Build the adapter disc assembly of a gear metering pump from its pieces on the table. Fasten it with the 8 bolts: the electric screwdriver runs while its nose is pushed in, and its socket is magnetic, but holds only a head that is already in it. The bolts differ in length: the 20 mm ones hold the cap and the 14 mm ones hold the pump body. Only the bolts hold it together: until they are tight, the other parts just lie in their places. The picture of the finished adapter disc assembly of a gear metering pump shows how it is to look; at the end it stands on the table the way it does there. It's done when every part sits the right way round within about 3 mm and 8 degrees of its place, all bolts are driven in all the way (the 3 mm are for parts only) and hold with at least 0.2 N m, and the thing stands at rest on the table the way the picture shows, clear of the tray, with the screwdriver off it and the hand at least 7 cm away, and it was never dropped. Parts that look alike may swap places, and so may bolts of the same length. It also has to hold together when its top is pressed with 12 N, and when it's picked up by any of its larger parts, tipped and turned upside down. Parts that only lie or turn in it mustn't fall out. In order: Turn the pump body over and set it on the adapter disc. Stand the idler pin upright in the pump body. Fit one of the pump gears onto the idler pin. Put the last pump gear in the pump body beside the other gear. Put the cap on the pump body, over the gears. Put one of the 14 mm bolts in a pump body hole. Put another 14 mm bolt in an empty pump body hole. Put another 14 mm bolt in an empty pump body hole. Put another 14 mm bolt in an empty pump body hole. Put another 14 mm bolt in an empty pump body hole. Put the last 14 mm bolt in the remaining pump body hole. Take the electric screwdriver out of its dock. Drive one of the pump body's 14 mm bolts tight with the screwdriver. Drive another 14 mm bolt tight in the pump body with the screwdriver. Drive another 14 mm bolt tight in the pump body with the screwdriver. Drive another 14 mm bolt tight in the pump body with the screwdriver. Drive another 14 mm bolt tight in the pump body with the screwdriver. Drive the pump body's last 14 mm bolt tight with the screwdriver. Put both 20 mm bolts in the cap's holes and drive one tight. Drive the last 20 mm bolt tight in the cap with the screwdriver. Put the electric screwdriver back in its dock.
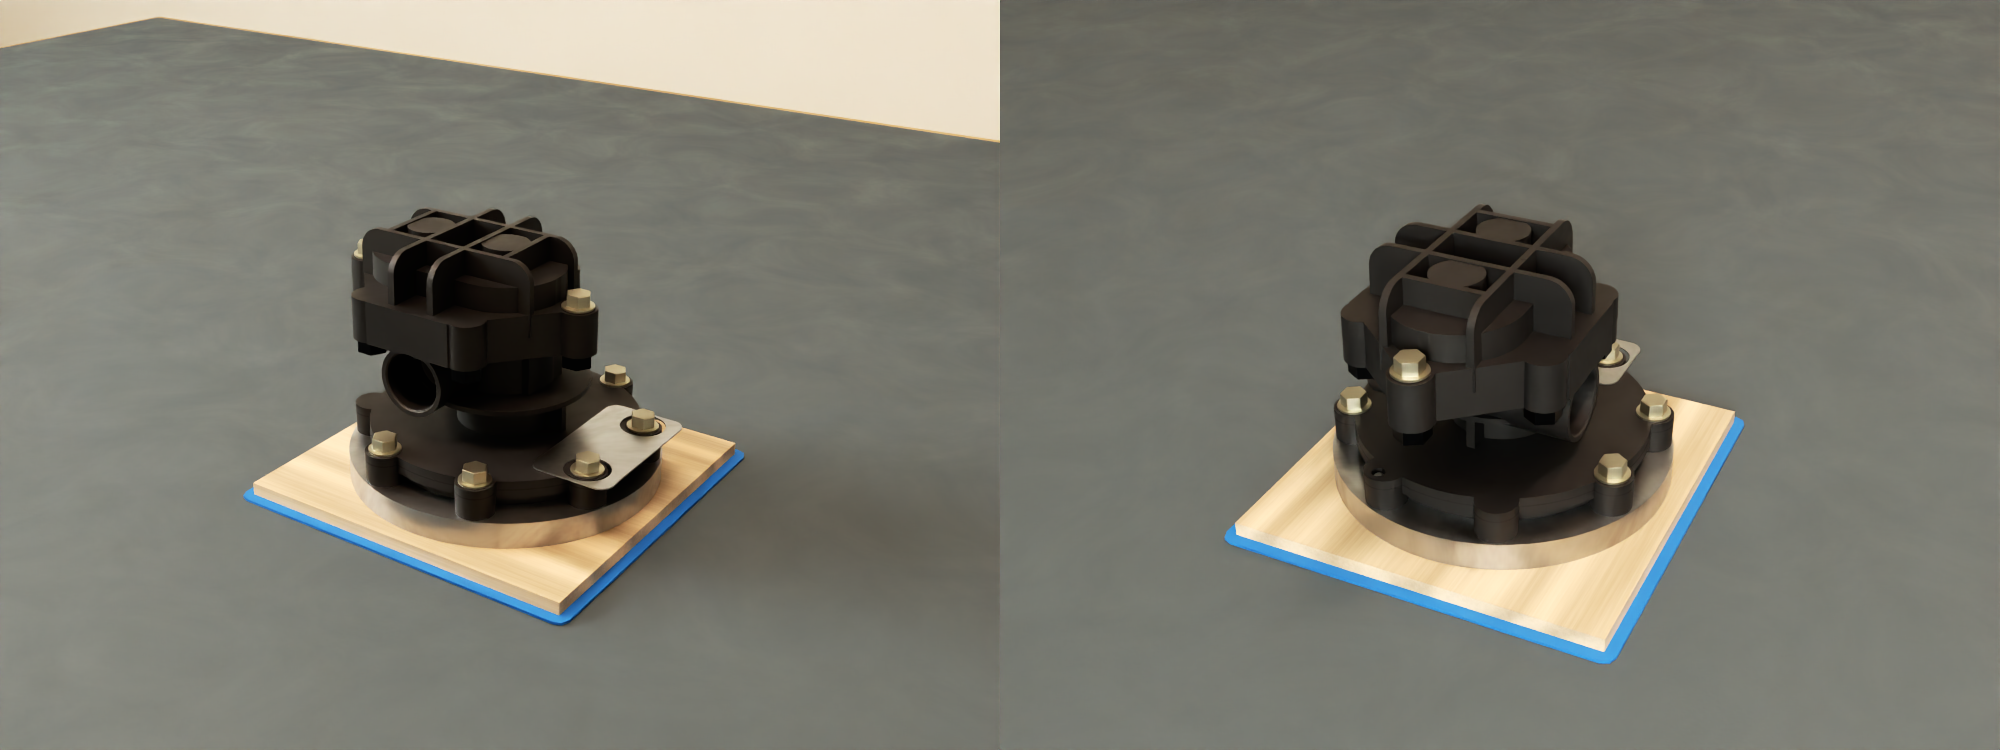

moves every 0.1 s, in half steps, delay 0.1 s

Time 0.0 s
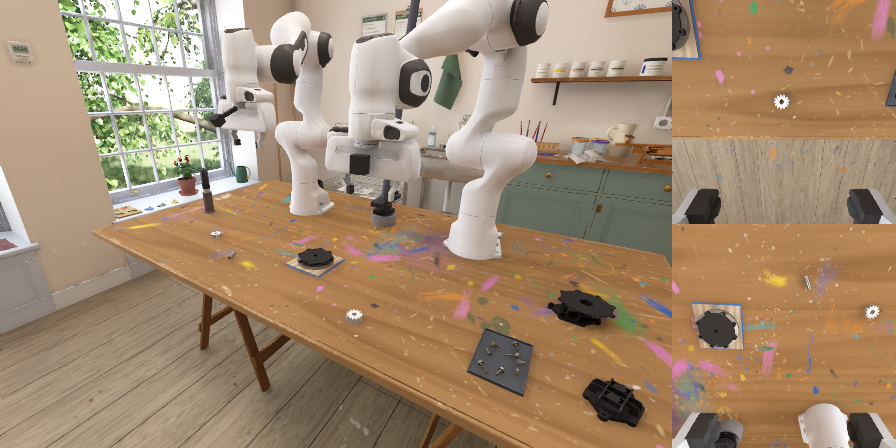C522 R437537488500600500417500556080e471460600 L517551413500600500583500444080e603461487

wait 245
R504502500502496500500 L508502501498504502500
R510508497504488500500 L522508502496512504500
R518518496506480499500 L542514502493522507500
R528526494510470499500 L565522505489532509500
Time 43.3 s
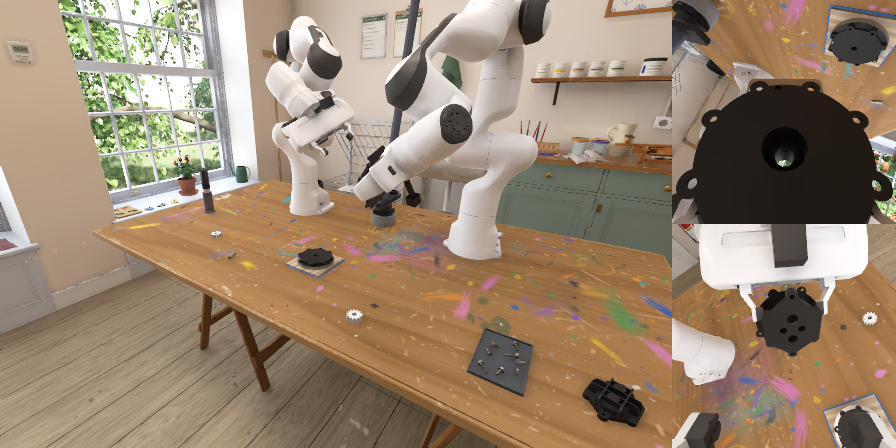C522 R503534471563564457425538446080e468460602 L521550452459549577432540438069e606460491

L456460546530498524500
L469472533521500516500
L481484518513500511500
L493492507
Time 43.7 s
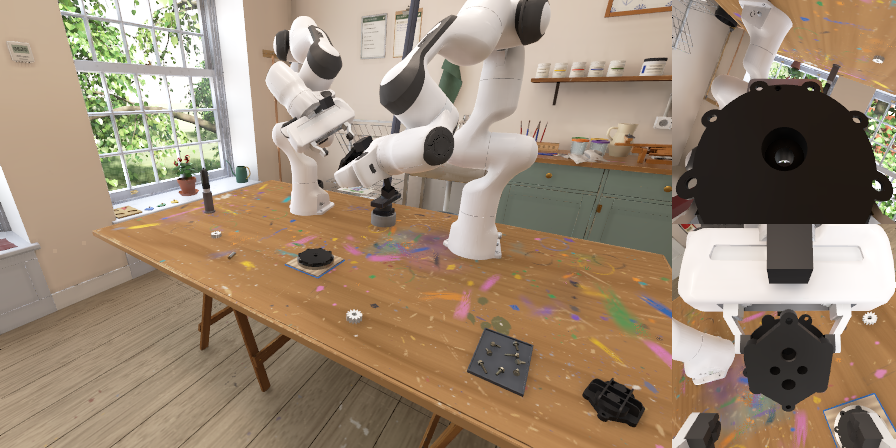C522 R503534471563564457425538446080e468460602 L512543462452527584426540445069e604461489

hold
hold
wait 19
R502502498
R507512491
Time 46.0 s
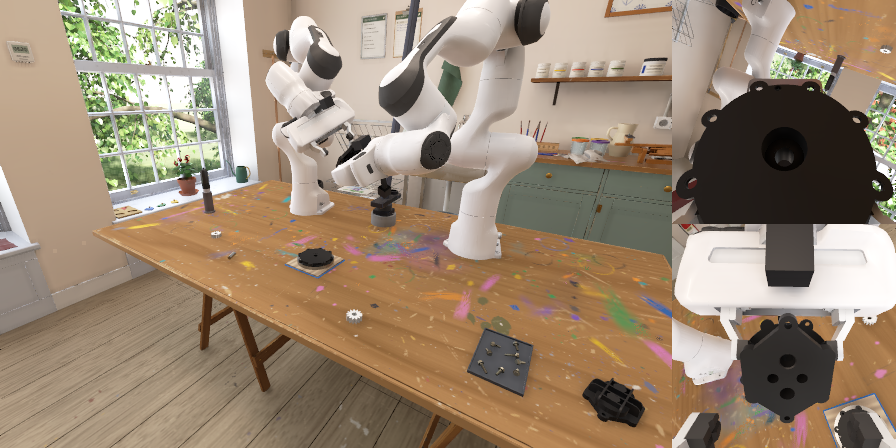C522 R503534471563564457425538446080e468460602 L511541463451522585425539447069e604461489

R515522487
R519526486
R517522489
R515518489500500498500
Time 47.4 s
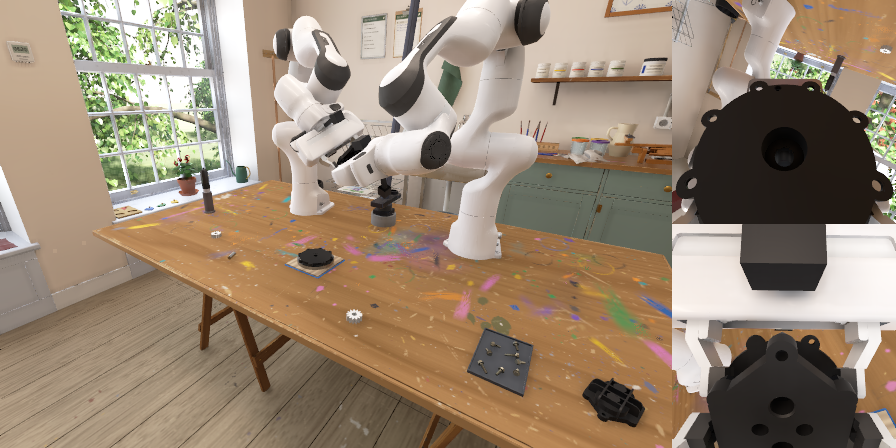C522 R509542466564564457425539446075e469460592 L511541463451522585425539447069e604461489

R500500498500500500490
R500500498500500500490
R500500500500500500490
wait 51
L500500502502500500514
hold
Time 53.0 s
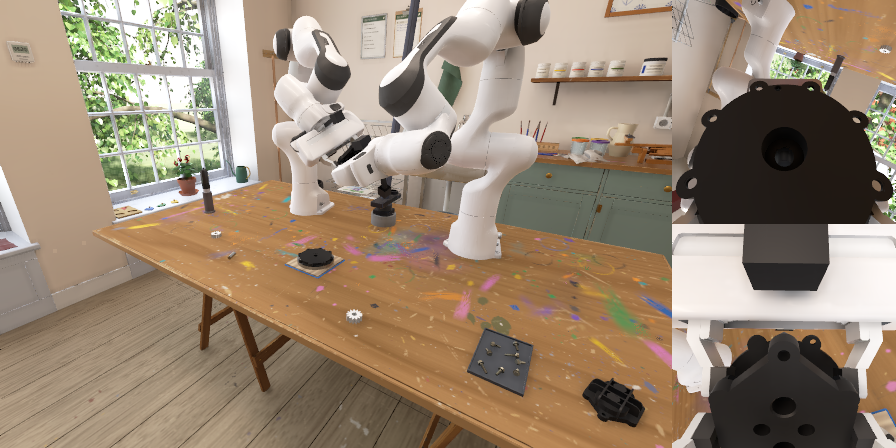C522 R509542466564564457425539446074e469460592 L511541463451522585425539447069e604461489

hold
R500500500
L503498492
L512494477
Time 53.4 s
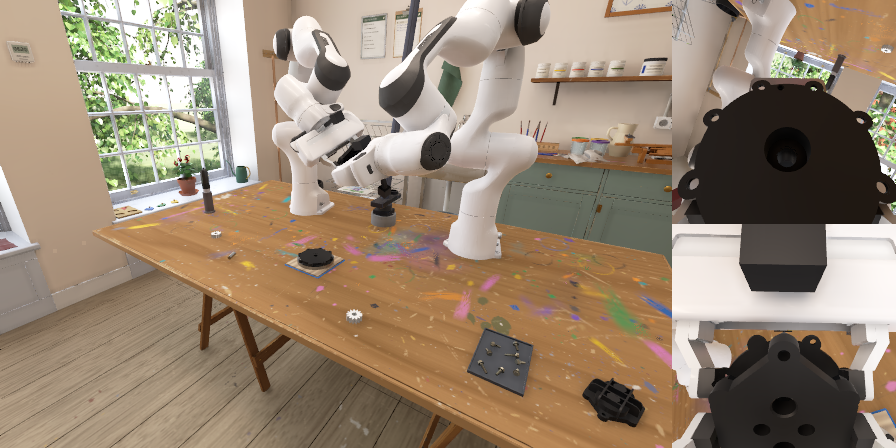C522 R509542466564564457425539446074e469460591 L511541463451521585425540447080e604461488

L523490460
L532490447498500498500
R496500502502502502500 L537490439496498494500
R487502507506504501500 L537490435493494487500
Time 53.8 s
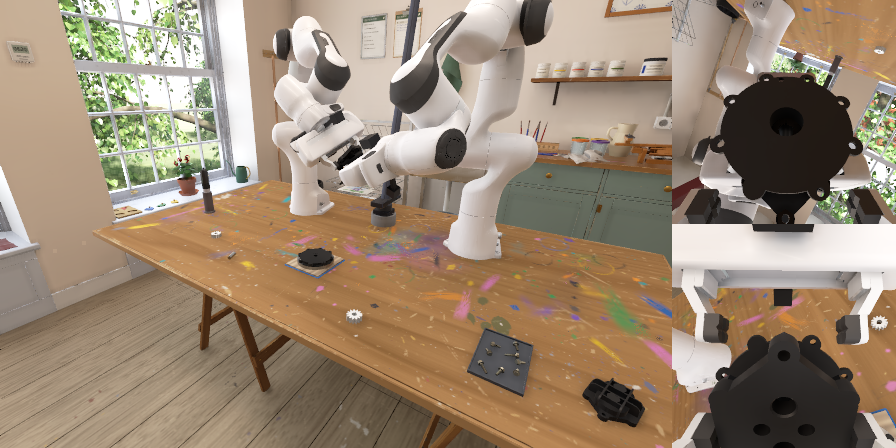C522 R509542466564564457425539446074e469460591 L516539454451523584426540446080e605461486

R477514510514510503500 L537494437488488477500
R471536511527518506500 L535500443483484467500
R471556511535526511500 L534504451479480462500
R469568511539530513500 L534506455476478458500
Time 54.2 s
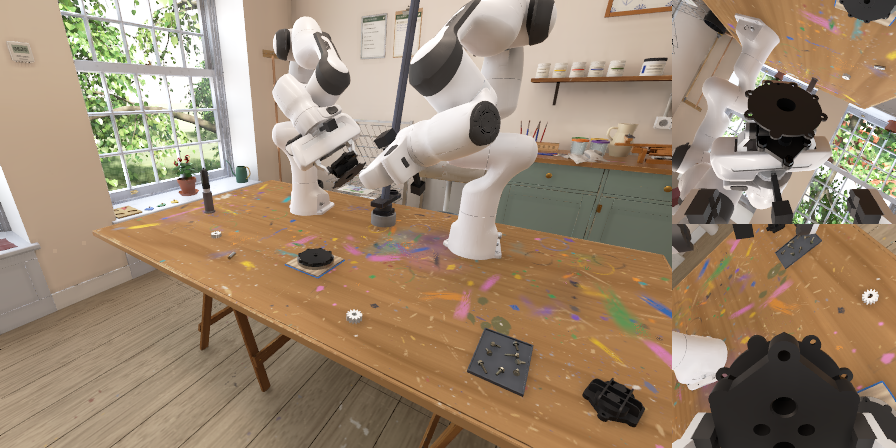C522 R504547468558572461419543460074e469460592 L524539442449539577440547436080e607460488

R471574511539532515500 L537508459476476458500
R469576511539534515500 L537512459475476460500e506498550
R469572511537536515500 L539510463475476460500
R469570509534538517500 L543510466473476460500
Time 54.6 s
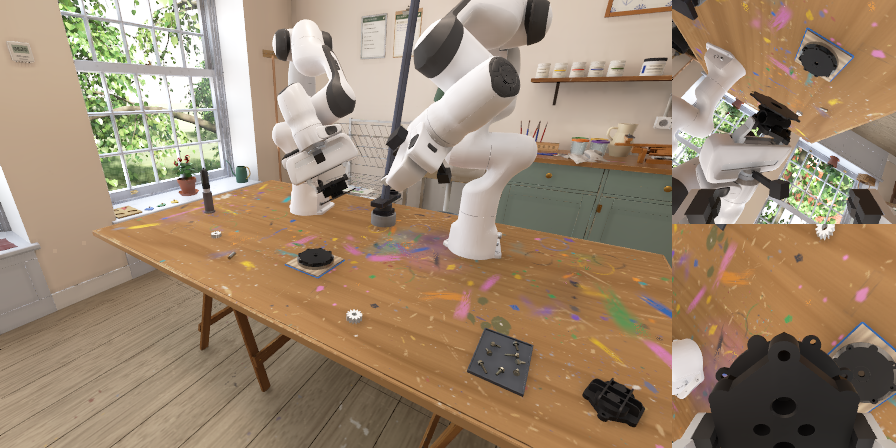C522 R498561470543586471410542489074e470461585 L531540434452562562463550421080e610460497

R470570507532538519500 L547508468473476460500
R466570507530540522500 L550506470473474462500
R464570507528542522500 L548504472473474462500
R466572507526542522500 L546500476473474462500
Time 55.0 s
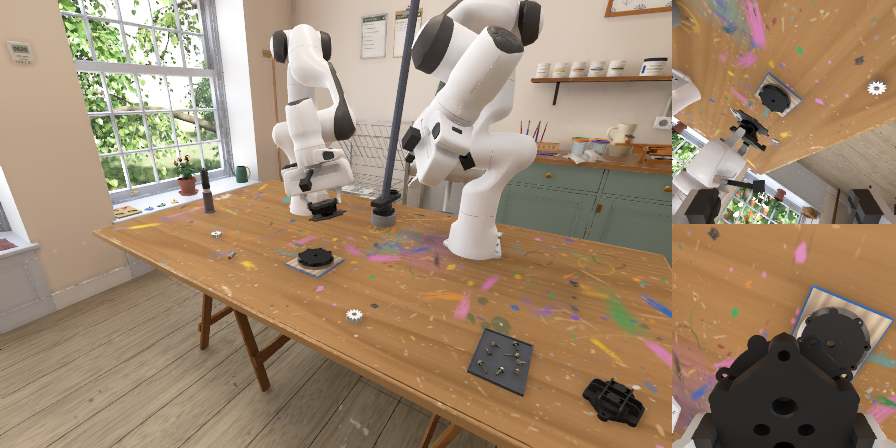C522 R491576471523596484407527525074e469463575 L541542427463584541492541409080e611460507

R468576507524538522500 L546498476471474462500
R474576506518532521500 L544494478471474462500
R480574506511524515500 L542492480473474466500
R486570505507516509500 L537492483475478470500e482514546
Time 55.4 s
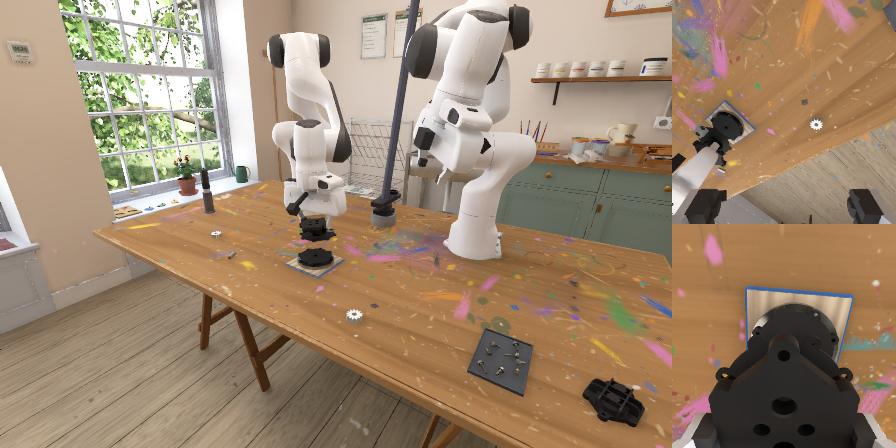C522 R484594473503600498417503555074e469467563 L551541421485598515522518404080e610462518

R492558503 L529494487480482476500
R498546502500502502500 L519496492485488483500
R504526500 L512498495491494491500
R502512500 L504500500496498494500
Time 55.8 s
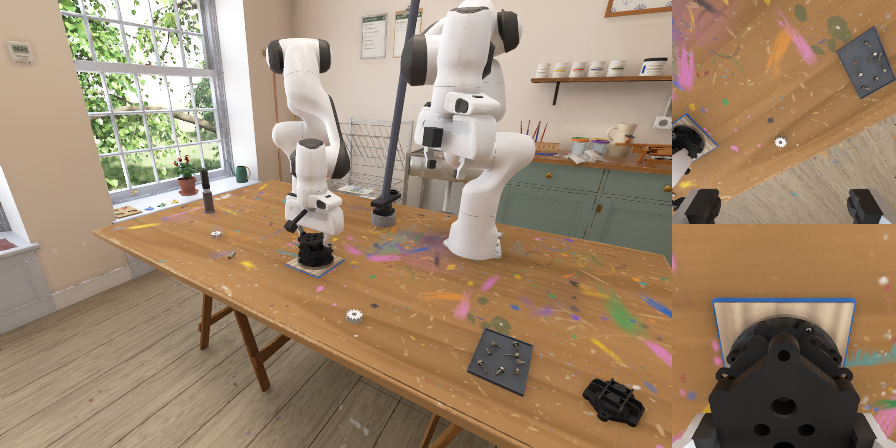C522 R483606474500600500419499559074e469472554 L557540418498600501536501407080e607465525

L502500500
hold
hold
hold
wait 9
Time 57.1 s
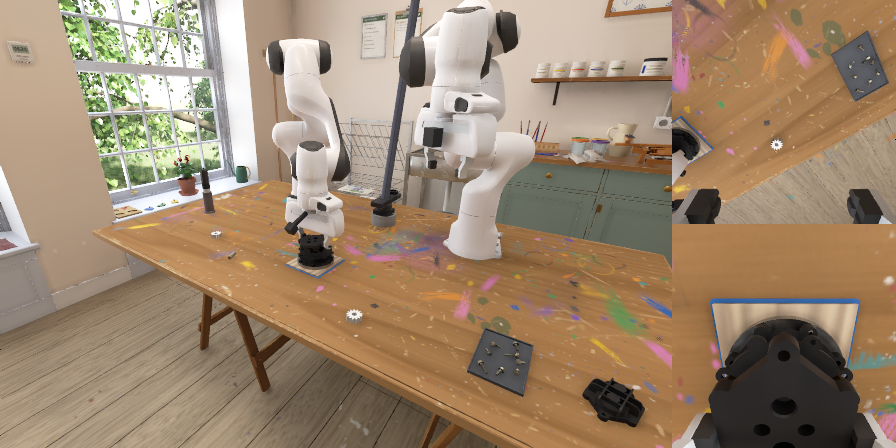C522 R483607473500600500419500559074e470473553 L557540418500600500536500407080e607465526

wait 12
R500500500
R498506500
R498512500
R498514500
R500512500
R500508500
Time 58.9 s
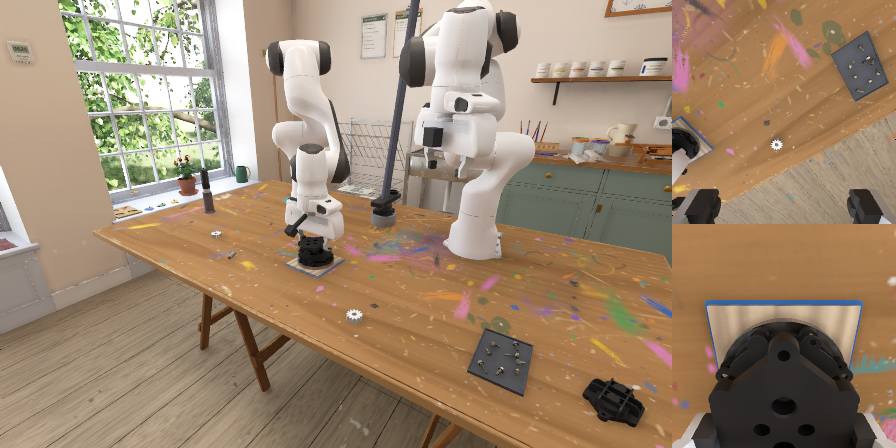C522 R483608473500600500419500559074e470474552 L557540418500600500536500407080e607465526

hold
R500502500
R500502502
hold
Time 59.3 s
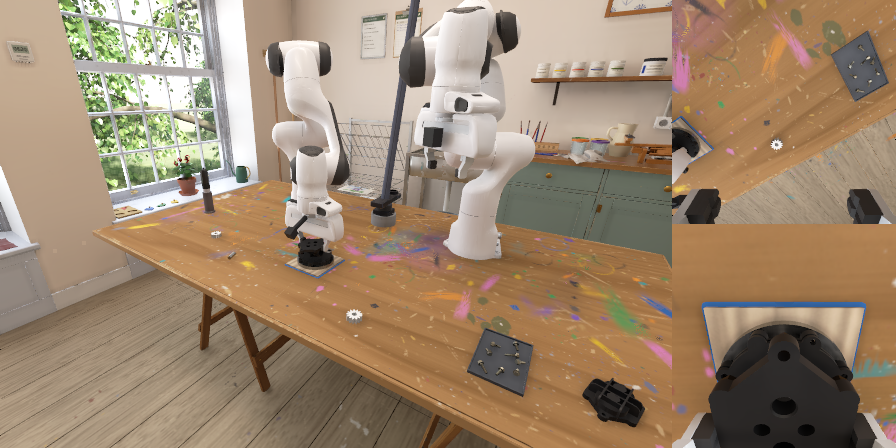C522 R483610473500600500419500559074e470475551 L557540418500600500536500407080e607465526

hold
R500502502500500500500
R500502500
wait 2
R502502500
hold
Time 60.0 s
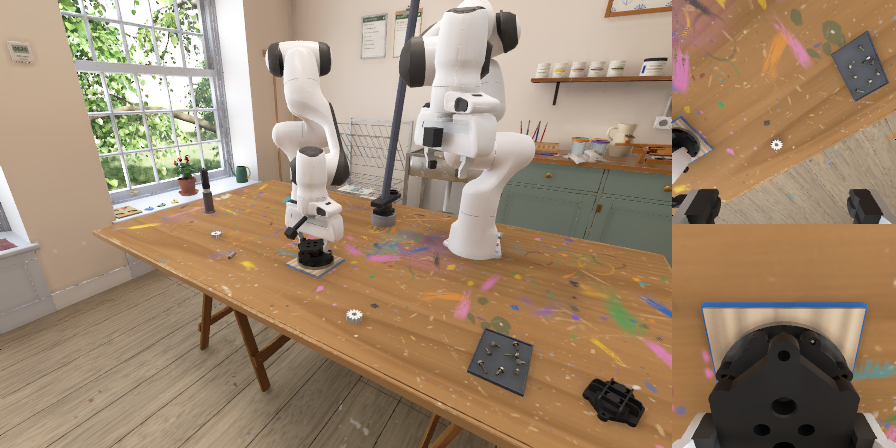C522 R483610473500600500419500559074e470475550 L557540418500600500536500407080e607465526

hold
R500504500
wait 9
R500504500500500500514
hold
hold
hold
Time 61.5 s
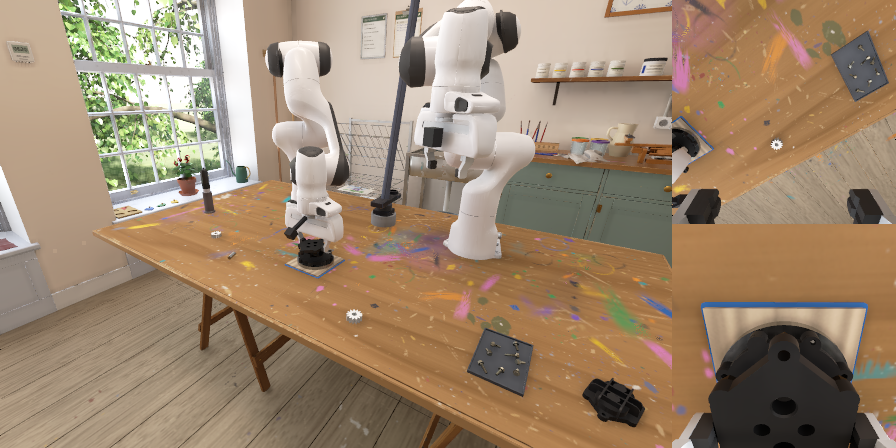C522 R483611474500600500419500559080e469475550 L557540418500600500536500407080e607465526

hold
hold
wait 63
R500494500
R502478502
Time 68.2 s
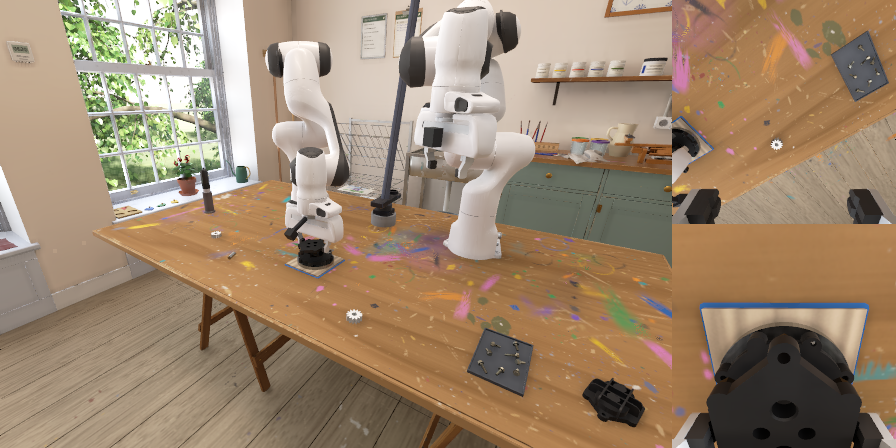C522 R483611473500600500419500559080e469475550 L557540418500600500536500407080e607465526

R500458502
R498442502
R488434501
R472434500500498498500
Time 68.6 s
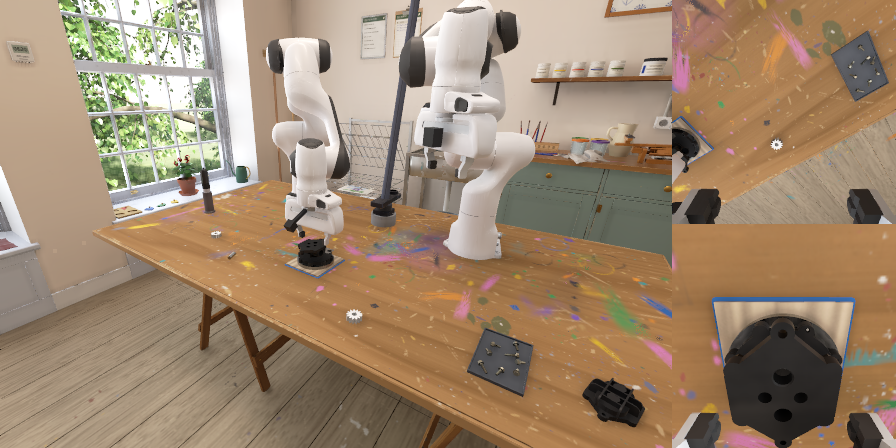C522 R483603474500600499419500559080e469471556 L557540418500600500536500407080e607465526

R450450504499498494460
R426478506499496492460
R408502510495494492460
R401516512492492495460
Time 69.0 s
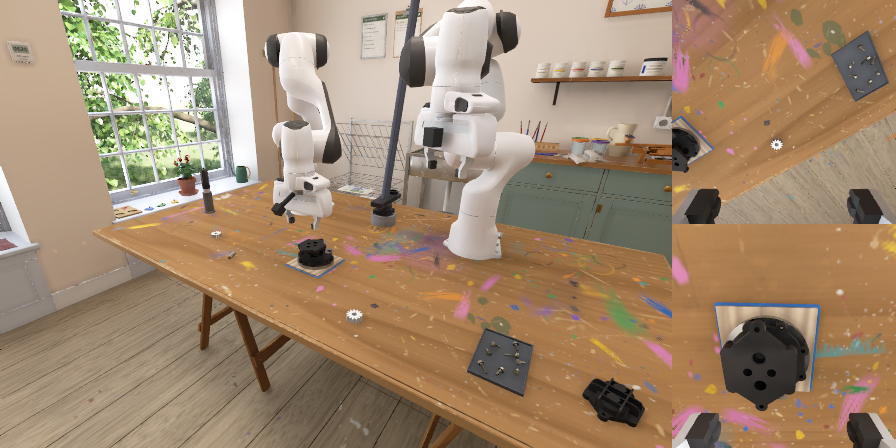C522 R475593474503600499419503558080e466467564 L557540418500600500536500407080e607465526

R401518514488490499471
R401518514484488503500
R399514513480490506500
R396508509479490510500
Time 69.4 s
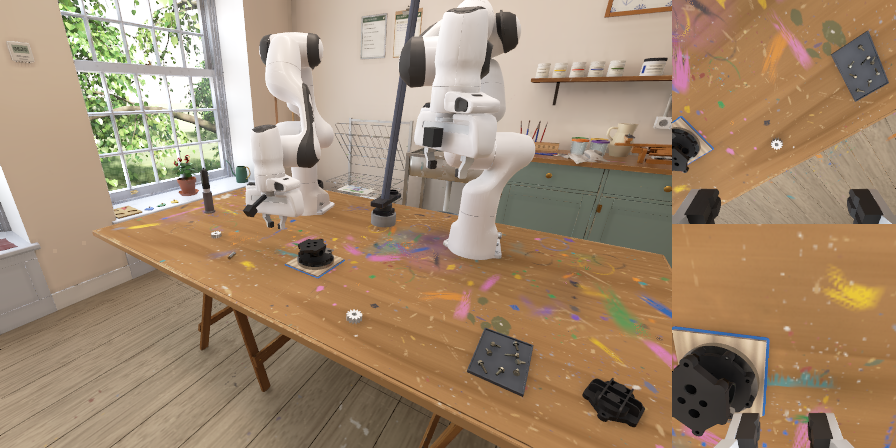C522 R452596477506599490414510550030e461467565 L557540418500600500536500407080e607465526

R396506505479492514500
R395506497479494518500
R397514491482496520500
R404524486484498521500
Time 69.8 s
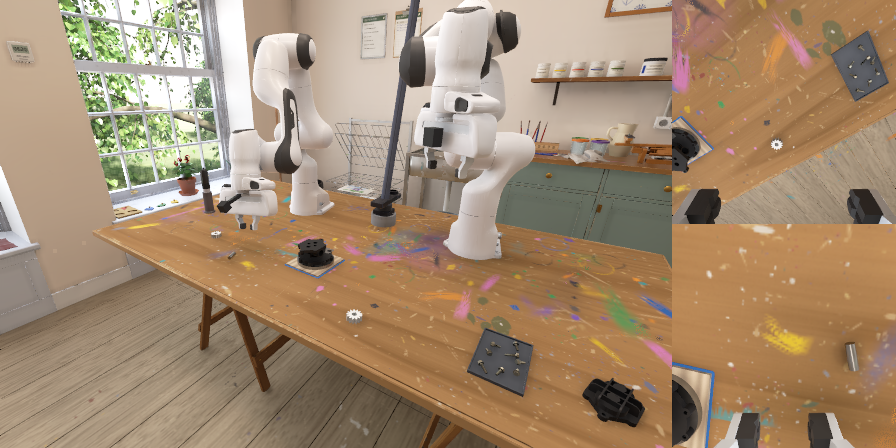C522 R430598478499597475410510543030e454468563 L557540418500600500536500407080e607465526

R419538487488500521500
R443548489491502517500
R467550495495502510500
R490544497
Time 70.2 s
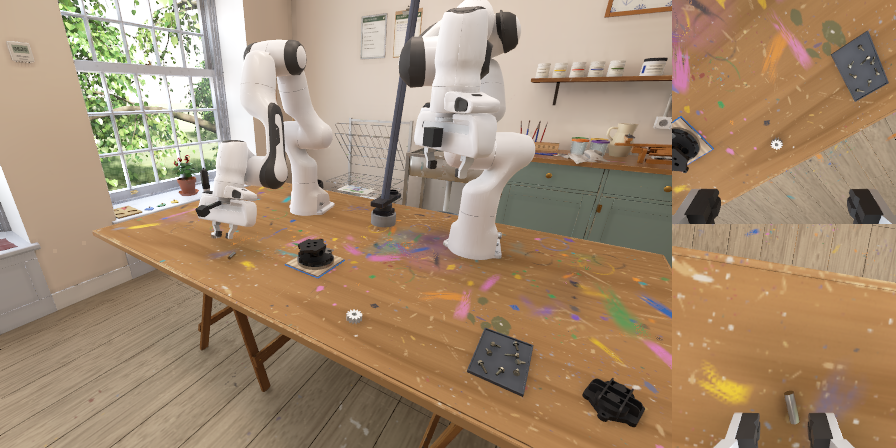C522 R413605476486593467409501541030e448475554 L557540418500600500536500407080e607465526

R498530500
R502516500
hold
hold
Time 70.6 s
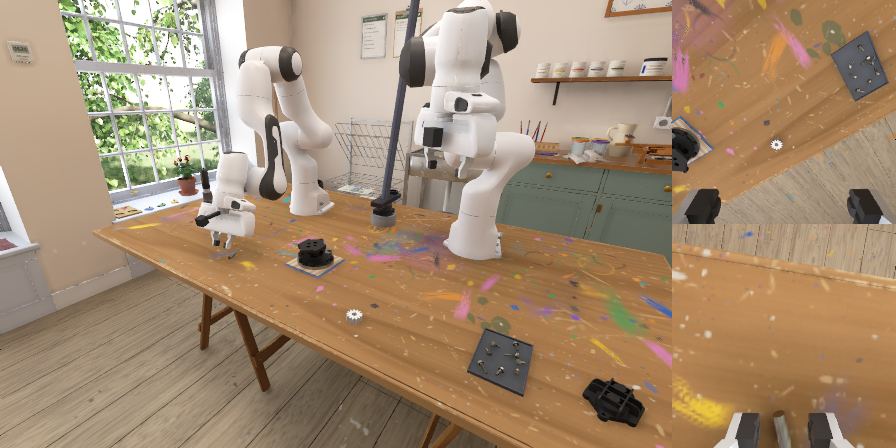C522 R411611475484593466409500542030e445479549 L557540418500600500536500407080e607465526

hold
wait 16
R500504496498496500500
R499512486494490503500
R498524478490484503500
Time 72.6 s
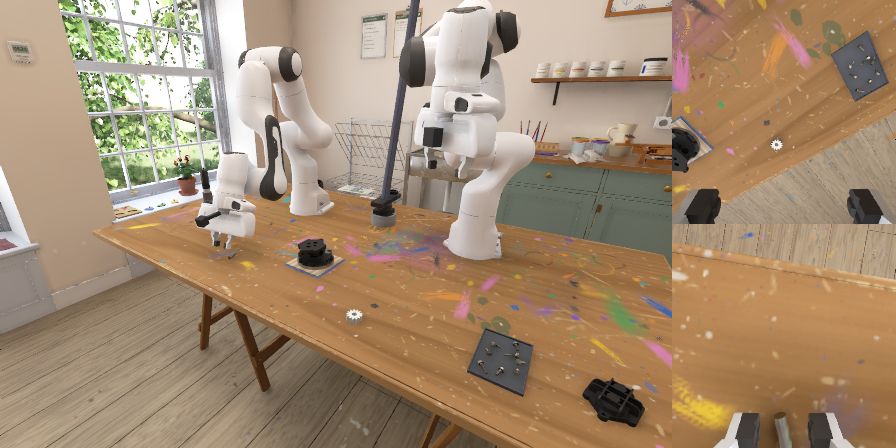C522 R412612475485593465409500541030e444480549 L557540418500600500536500407080e607465526

R498530472486480503500
R498532472486480505500
R498530472486480505500
R500526480488484503500
